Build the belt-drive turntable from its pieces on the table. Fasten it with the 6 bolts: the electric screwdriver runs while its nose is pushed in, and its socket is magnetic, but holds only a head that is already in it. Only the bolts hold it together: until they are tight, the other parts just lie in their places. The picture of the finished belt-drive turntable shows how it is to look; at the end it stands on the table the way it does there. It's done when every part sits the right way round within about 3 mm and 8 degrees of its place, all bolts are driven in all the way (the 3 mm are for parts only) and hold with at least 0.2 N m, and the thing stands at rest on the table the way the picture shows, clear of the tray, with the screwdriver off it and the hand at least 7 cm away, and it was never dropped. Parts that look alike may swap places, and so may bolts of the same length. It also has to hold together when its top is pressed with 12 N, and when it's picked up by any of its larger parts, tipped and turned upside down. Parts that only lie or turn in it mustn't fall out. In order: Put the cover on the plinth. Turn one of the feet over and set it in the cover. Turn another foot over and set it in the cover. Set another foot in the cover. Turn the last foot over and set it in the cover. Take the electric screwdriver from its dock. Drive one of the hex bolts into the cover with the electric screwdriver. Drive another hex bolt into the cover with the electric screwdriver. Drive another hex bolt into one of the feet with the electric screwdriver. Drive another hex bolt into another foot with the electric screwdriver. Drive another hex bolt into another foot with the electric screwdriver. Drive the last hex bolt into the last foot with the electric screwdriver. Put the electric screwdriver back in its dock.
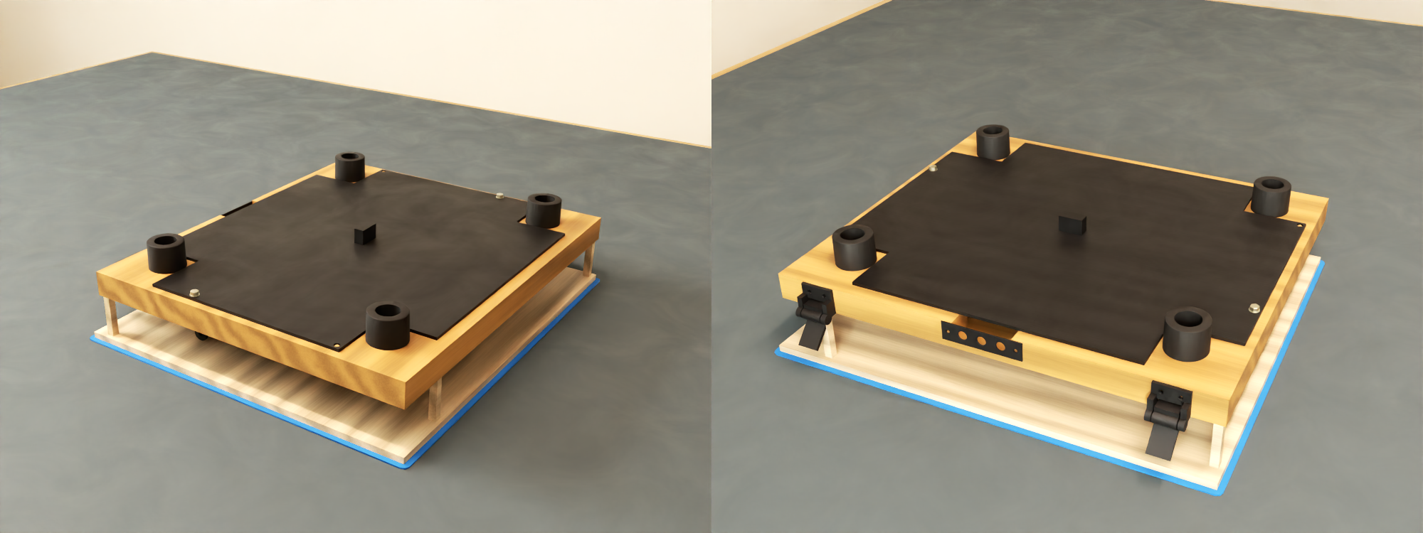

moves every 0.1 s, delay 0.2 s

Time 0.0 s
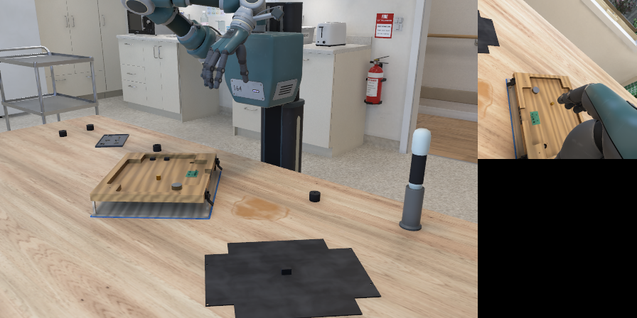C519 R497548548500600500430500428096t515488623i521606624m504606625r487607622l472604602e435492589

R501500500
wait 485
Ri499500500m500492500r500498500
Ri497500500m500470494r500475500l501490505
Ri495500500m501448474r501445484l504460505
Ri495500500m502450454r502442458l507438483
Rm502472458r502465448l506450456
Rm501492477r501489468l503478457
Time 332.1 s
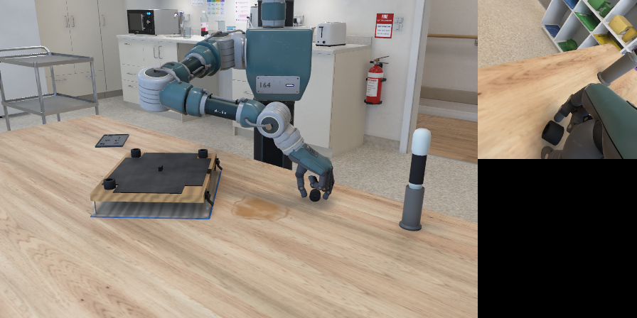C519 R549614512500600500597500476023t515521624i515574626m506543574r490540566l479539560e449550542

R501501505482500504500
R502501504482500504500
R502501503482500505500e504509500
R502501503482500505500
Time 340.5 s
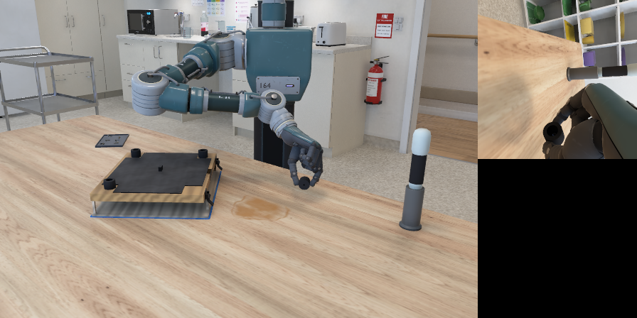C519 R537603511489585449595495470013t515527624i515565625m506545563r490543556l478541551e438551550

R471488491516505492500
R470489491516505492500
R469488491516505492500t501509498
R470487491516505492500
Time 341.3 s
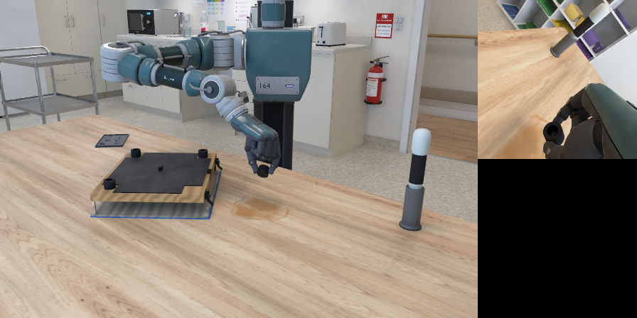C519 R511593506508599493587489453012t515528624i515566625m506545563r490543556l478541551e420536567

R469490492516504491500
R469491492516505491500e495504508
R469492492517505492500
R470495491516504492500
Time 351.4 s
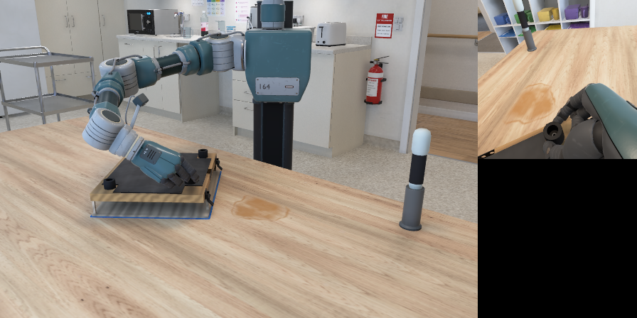C519 R471596498551569551572498431012t515528624i515566625m506545563r490543556l478541551e420549568

R498508500500500493500
R501503501e506510498
R502501501500500499500
Rt500509498i501492499
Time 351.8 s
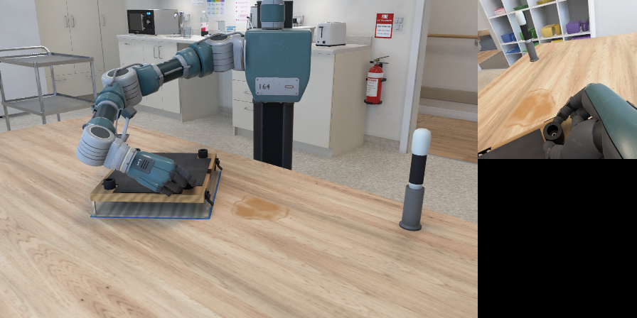C519 R470599497559563551572489431010t515530624i515565625m506545563r490543556l478541551e422556568

hold
hold
hold
hold
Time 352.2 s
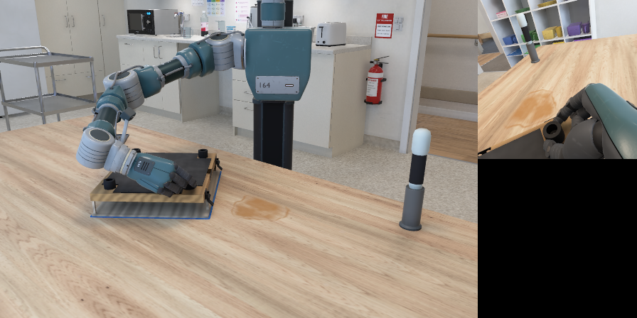C519 R470600498559563551571489431010t515530624i515565626m506545563r490543555l479541551e422557568

Ri501491497
hold
hold
hold
hold
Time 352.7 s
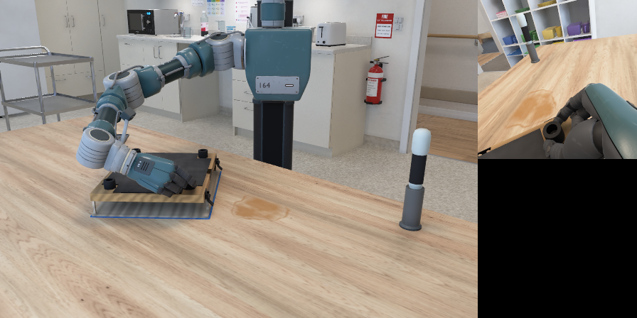C519 R470600498559563551571489431010t515530624i515565625m506545562r490543555l479541551e422557568

Rt499508498
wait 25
R501500501501500500500
R501501500504500500500
R502502500505500500500i502491498
R502501501503500500500t498508498
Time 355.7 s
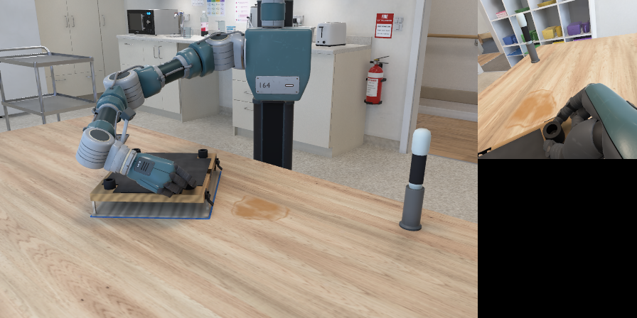C519 R470600498559561552571490431010t515530624i515565625m506545562r490543555l479541551e423557567

hold
hold
hold
hold
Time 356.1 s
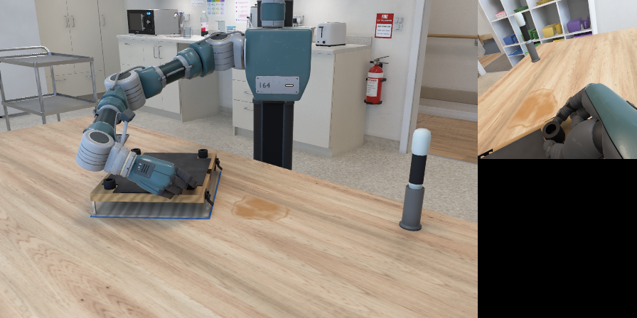C519 R470600498559560554571492430010t515530624i516565625m506545563r490543555l479541551e424557566

hold
hold
hold
Rt499508498
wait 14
Rt500508498
hold
hold
hold
hold
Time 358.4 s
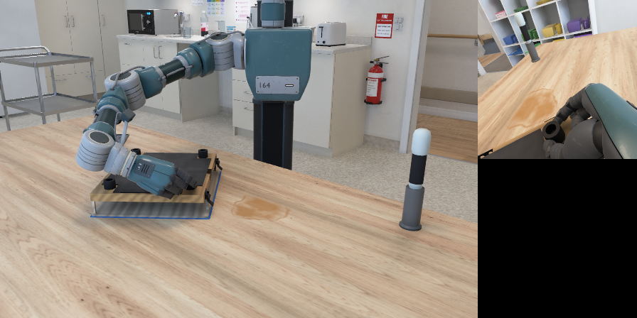C519 R470600498559560554571492430010t515530624i516565625m506545563r490543555l479541551e424557566

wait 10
Rt499505499i500495499
R501500501t500501500i500499500
Rt500499500i500501500
Rt500498500i501501500
Rt500498500i501502500
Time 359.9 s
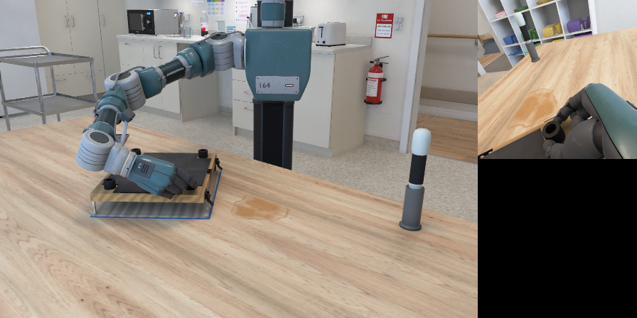C519 R470600498559560554571492430011t516529624i516566626m506545563r490543555l479541551e424557566

Rt499497500i500502500
Rt499491500i499507500m500499503r500498502l500499501
Rt499488500m500499506r500499503l500499503
Rt499488500i500505499m500500506r500497506l500499505
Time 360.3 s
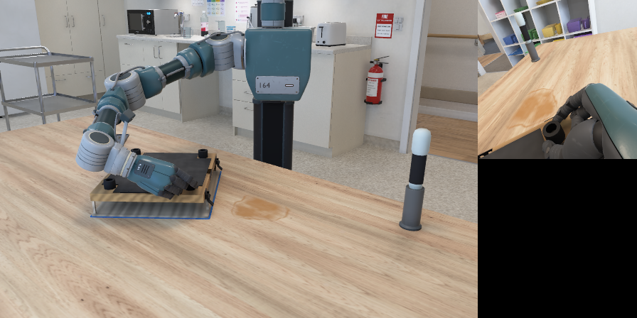C519 R470600498559560554571492430018t516525624i516572626m506544564r490542557l478541552e424557566

Rt498491500m500500506r500498506l500499505
Rt498493501i500501500m500500505r500499506l500499505
Rt497495501m500499504r500501504
R500498500m500500503e502504499
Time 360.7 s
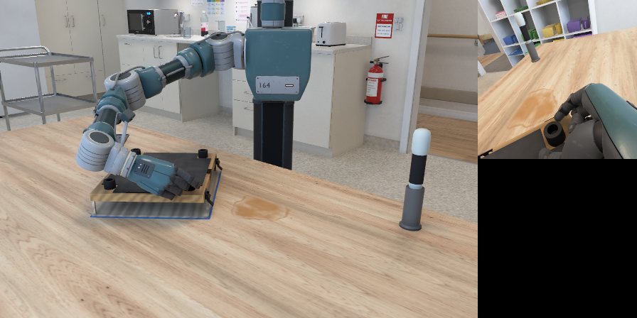C519 R470600498559560554571492430029t517516624i516575625m506544572r490540564l478539558e424557566

R497492498t496498500
R495486496t497498500i499502500r500500501e503503497
R494480495t500501500
R495480496t502502500i500502500
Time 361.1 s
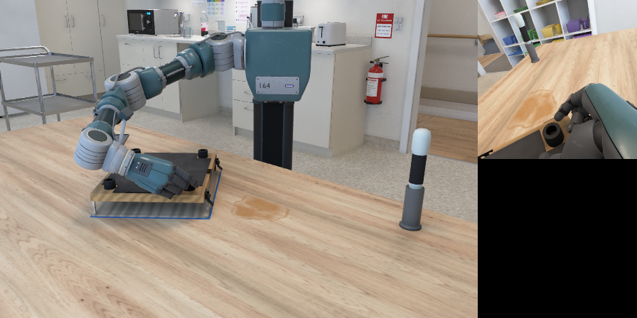C519 R468596496559560554571492430032t513513625i515576625m506544574r490540566l478539559e424558566

R495482496500500500500t502503500
R497489498
R499495499
hold
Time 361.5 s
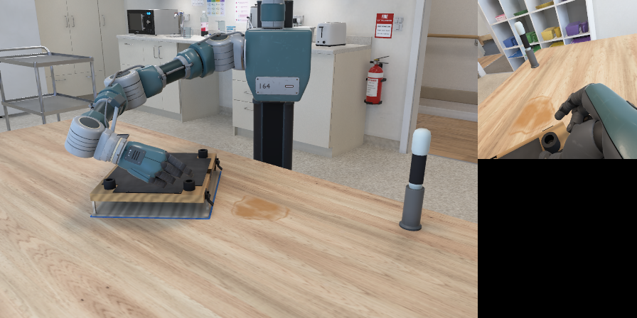C519 R466590495559559554571492430030t515515625i515577625m506544574r490540566l478539559e424556565

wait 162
Rt500499500i500502500m500500501
Rt500492501i501510501m499501515r500498508l501499503
Rt500482501i503519501m498516537r499505532l501498520
Rt500476499i505520500m498548546r497536552l498515542
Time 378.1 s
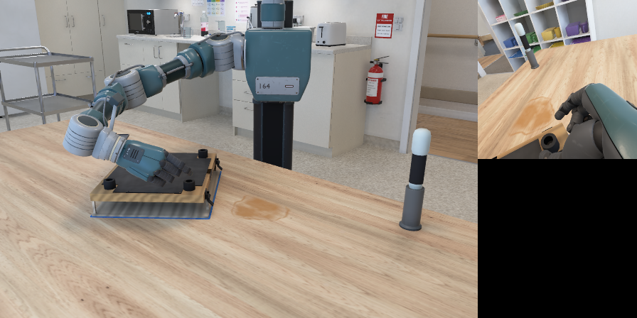C519 R466590494559559554571492430034t515514625i515581626m506543579r490539568l479539560e425556564

Rt500481497i505516498m499558532r499565543l493551543
Ri503509497m500544511r499557520l491561522
Rr498525502l495546498
Rm500506499r499511498l500516495
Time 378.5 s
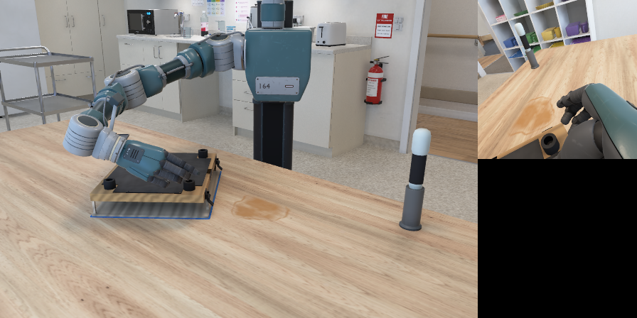C519 R466590494559559554571492430096t515489623i521603625m504600626r488596623l473584610e425556564

Rm500502500l501507496
Rr500505499l500506497
hold
hold
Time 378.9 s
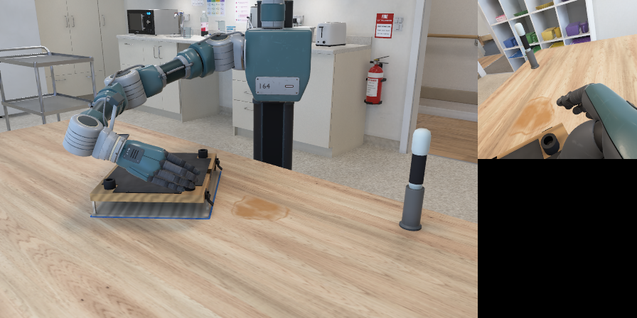C519 R466590494559559554571492430096t515488623i521602626m504606625r487607622l472603603e425556564

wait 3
R502499501
R508496501497500501500
R516491501493499503500
R525486500489498505500
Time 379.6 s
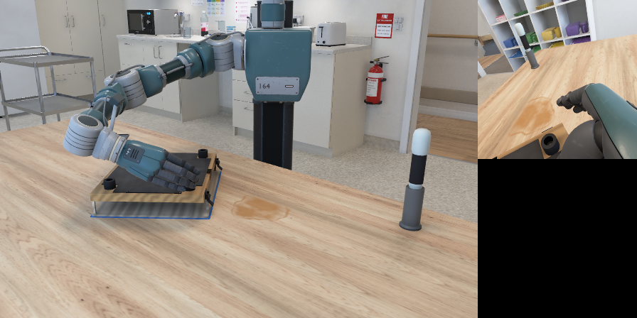C519 R467590494559560553571492430096t515488623i521602626m504606625r488607622l472605602e424556565

R531483499485497506500
R535486500483497507500e495491503
R536490502483497507500
R536493503483497507500
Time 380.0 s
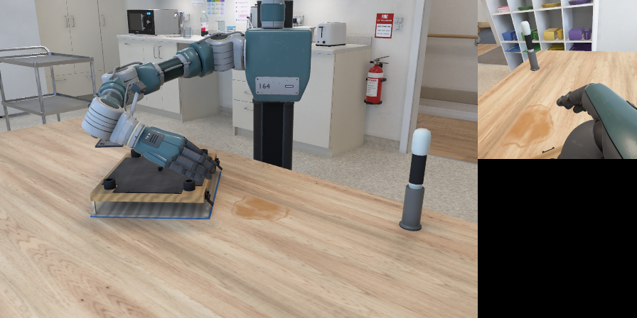C519 R479585493551575542575485436096t515488623i521602626m504606625r488607622l472605602e422552567

R537493502482497507500
R537495503482497507500e499495500
R537496504482497507500
R536497503482497507500
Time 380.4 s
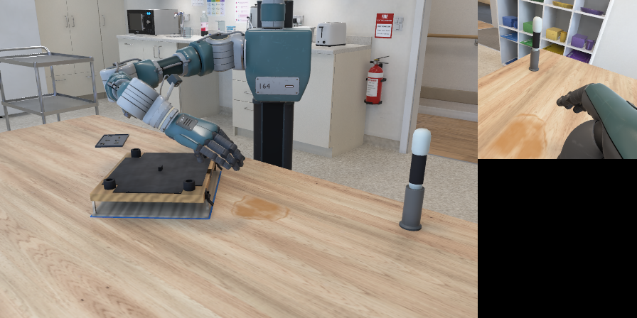C519 R496583493539590521581478445096t515488623i521602626m504606625r488607622l472605602e421550567

R535498501482497506500
R536499501483497506500
R536499501483497507500e507492490
R537498502482497507500
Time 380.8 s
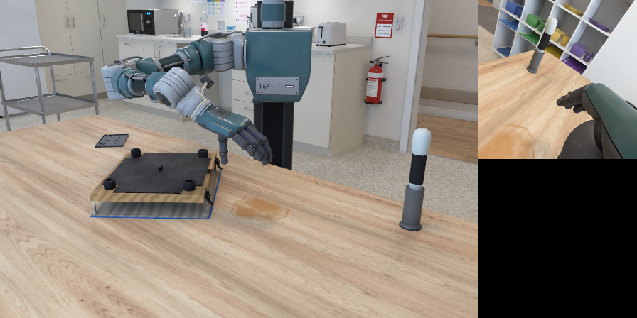C519 R508582492530596501585474454096t515488623i521602626m504606625r488607622l472605602e423549564

R536499503482497507500
R536499504482497507500
R535498504482497507500
R535497504482497507500
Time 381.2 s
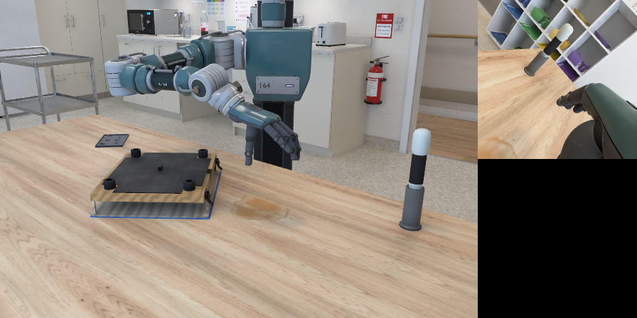C519 R523582491519595477590474465096t515488623i521602626m504606625r488607622l472605602e427545559

R535498503482497508500
R535499502482497508500
R535499501482497507500
R535500501482497507500e526508483
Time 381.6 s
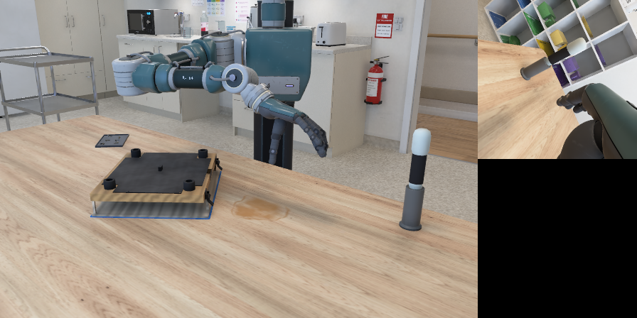C519 R537581491510588454594477475096t515488623i521602626m504606625r488607622l472605602e435545551

R536500502482497507500
R537500501482497507500
R536500500482497507500
R535500500482497507500
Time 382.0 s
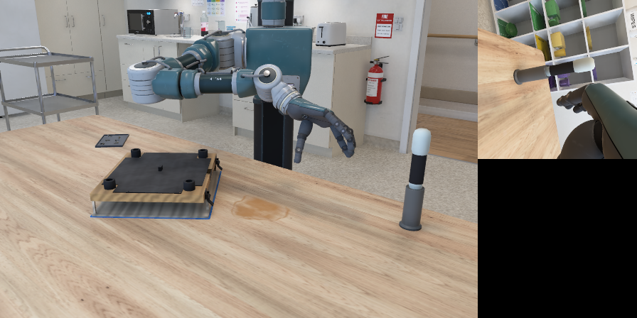C519 R552580489503574433597482485096t515488623i521602625m504606625r488607622l472605602e447549543

R533500502482497507500
R533501503482497507500
R533502503482497507500e532507490
R534503502482496508500
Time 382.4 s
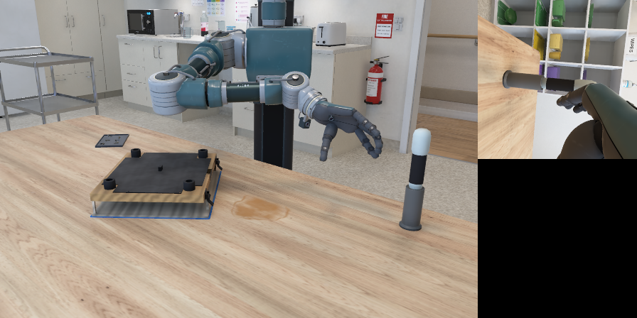C519 R568580489499552415599491494096t515488623i521602625m504606625r488607622l472605602e461555538

R534503501482496508500
R535503501482497507500
R534505500483497507500
R532508500484497507500
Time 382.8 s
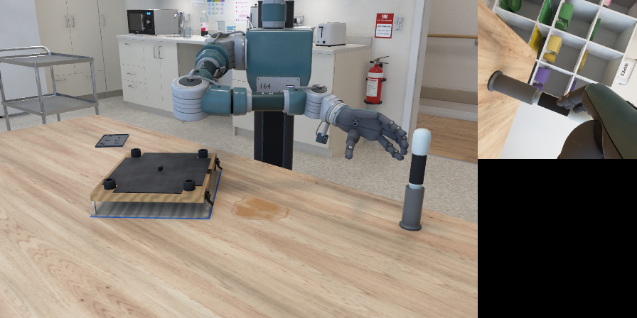C519 R581580488499531405600501499096t515488623i521602625m504606625r488607622l472605602e475558535

R528509500485497506500
R522509501488497504500e520517505
R516507501491498503500e514518507
R508504500495499502500
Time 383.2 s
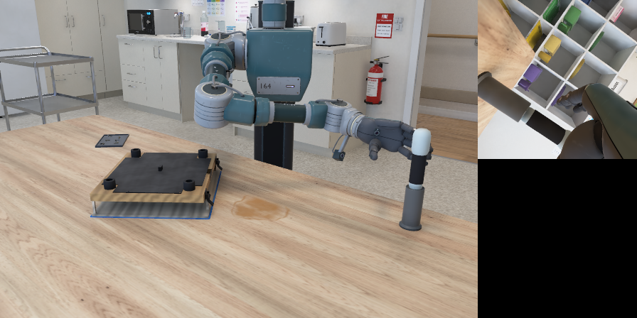C519 R593583487501511401599510502096t515488623i521602625m504606625r488607622l472605602e487563535

R503501501
hold
hold
hold
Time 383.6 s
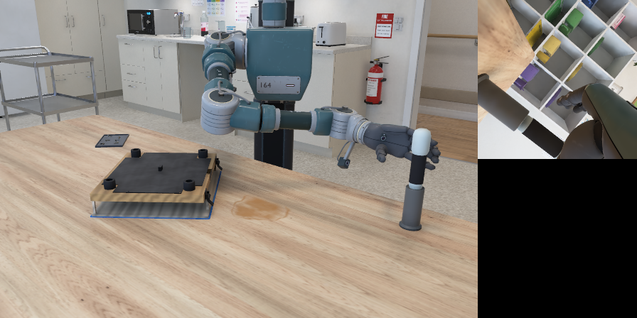C519 R595584487501506400599512502096t515488623i521602625m504606625r488607622l472605602e489565536

hold
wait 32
R501501497e500506502
R501503488e501512504
R501505479e502517507
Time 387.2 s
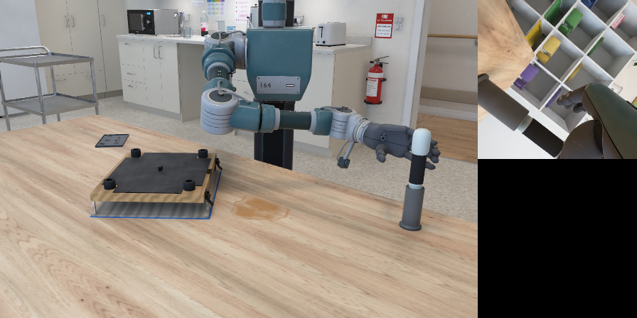C519 R595584486501506400599512502096t515488623i521603625m504606625r488607622l472605602e489566537

R501506473e504518508
R501507471
R502506471
R502504474500500499500
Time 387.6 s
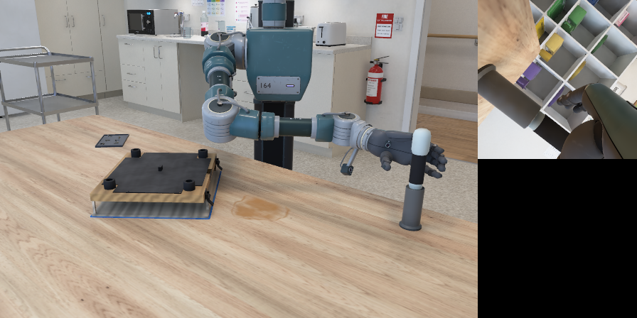C519 R595587474501507400599512502096t515488623i521603625m504606625r488607622l472605602e491572539

R502503480
R500503486
R500502489
R500500491
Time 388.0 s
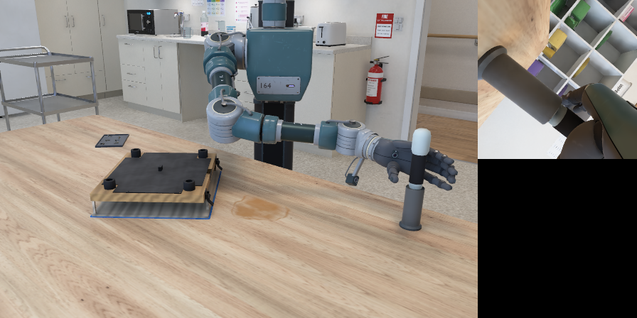C519 R595589466501507400599511502096t515488623i521603625m504606625r488607622l472605602e494572539

R500499491
R500499493
R500499497
hold
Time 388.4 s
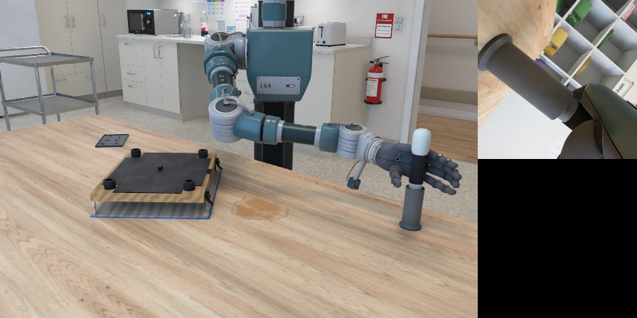C519 R595589462501507400599512502096t515488623i521603625m504606625r488607622l472605602e495571539

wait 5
Rt502504502i500491502m500497500
Rt509525504i500460497m500477498r500485502l500496502
Rt514552498i499438470m501441475r501453493l502472508
Rt514559486i500453443m501442452r502432458l506440492
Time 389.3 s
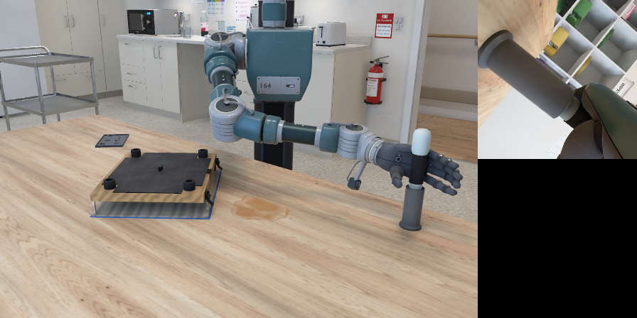C519 R595589461501507400599511502094t516490624i521596627m504604625r488606622l472604602e495571539

Rt509550477i499484446m502465446r502452440l507438461
Rt505526482i500502473m500491469r502482452l506467449
Ri500504488m500499489r501500480l500494465
Ri500505491m500500493r500501492l499502485
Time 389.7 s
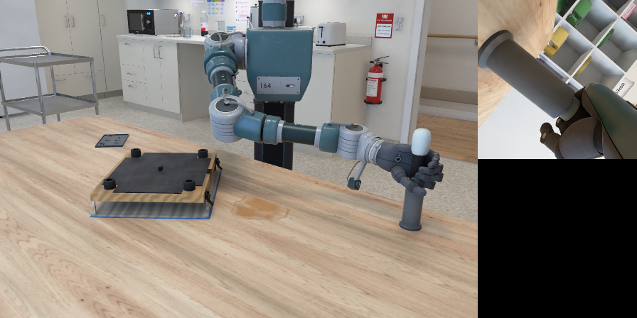C519 R595589461501507400599512501000t532557610i520539573m506539575r490536572l480536580e495571539

Rt500505496i500505491m500501493r500502492l500503488
Rt501504497i500506491m500501492r500503491l500505488
Rt501502498i501506490m500502492r500504491l500506488
Rt500503498i501507490m500503491r499505491l500507487
